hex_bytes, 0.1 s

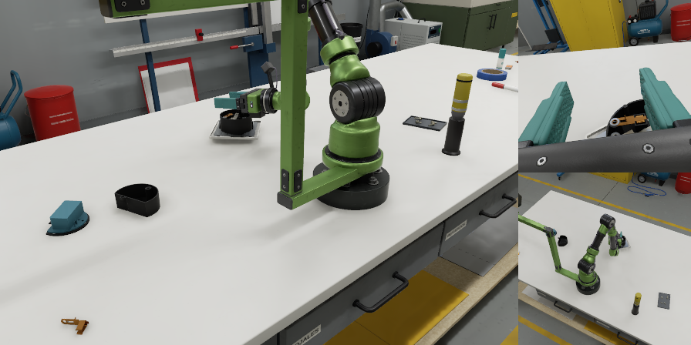R -98 392 1258, -88 11 45, 46 6 88, 70. Camera 1269, -1 44 90, 100 2 0

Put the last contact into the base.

82271D8059387D0835000
